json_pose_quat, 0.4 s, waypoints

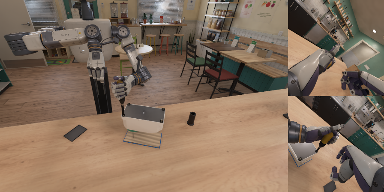R 536 60 362, 1 0 -100, 100 0 1, 17, tips 17 24 107, 17 70 108, 7 43 74, -10 40 66, -22 39 59. L 617 79 380, 0 -100 -1, -100 0 -1, 0, tips 67 -95 80, 22 -49 79, 5 -47 78, -12 -45 78, -29 -49 78. Base. Camera 1192 96 687, -81 22 -55, 25 97 2
{"right": {"position": [0.536, 0.060, 0.362], "rotation": [0.002, 0.708, 0.706, 0.003], "gripper": 0.017, "thumb": [0.017, 0.024, 0.107], "index": [0.017, 0.070, 0.108], "middle": [0.007, 0.043, 0.074], "ring": [-0.010, 0.040, 0.066], "little": [-0.022, 0.039, 0.059]}, "left": {"position": [0.617, 0.079, 0.380], "rotation": [0.495, 0.500, -0.503, 0.502], "gripper": 0.000, "thumb": [0.067, -0.095, 0.080], "index": [0.022, -0.049, 0.079], "middle": [0.005, -0.047, 0.078], "ring": [-0.012, -0.045, 0.078], "little": [-0.029, -0.049, 0.078]}, "base": [0.000, 0.000, 0.000]}

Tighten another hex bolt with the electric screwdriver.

{"right": {"rotation": [-0.001, 0.704, 0.710, 0.005], "little": [-0.021, 0.039, 0.060]}, "left": {"position": [0.617, 0.077, 0.375], "rotation": [0.497, 0.500, -0.502, 0.502], "thumb": [0.064, -0.095, 0.080], "index": [0.022, -0.049, 0.076], "middle": [0.005, -0.047, 0.075], "ring": [-0.012, -0.045, 0.076], "little": [-0.029, -0.050, 0.078]}, "base": [0.000, 0.001, 0.000]}
